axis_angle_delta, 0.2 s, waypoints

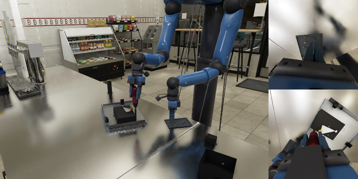R 598 -63 186, 21 5 -98, 26 -97 1, 37. L 429 86 40, 0 1 -100, -76 -65 0, 9. Base. Camera 1241 693 597, -61 -72 -35, -76 65 -3

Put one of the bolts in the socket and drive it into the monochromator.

right position: 0.0 0.0 -0.4; rotation: -0.56 -0.83 0.03 0.5; gripper: 0.0
left position: 0.0 0.0 0.0; gripper: 0.9
